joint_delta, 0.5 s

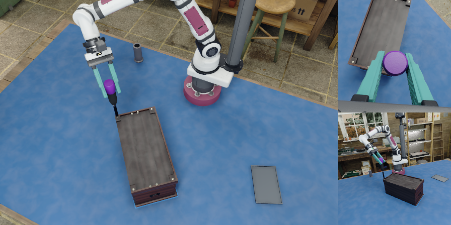R joints 50 22 85 9 99 41, 368 -203 313, 41 48 -78, 76 -64 1, 35. Camera 835 221 1068, -51 -24 -82, -42 91 0

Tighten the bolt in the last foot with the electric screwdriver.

R499504509505487500490
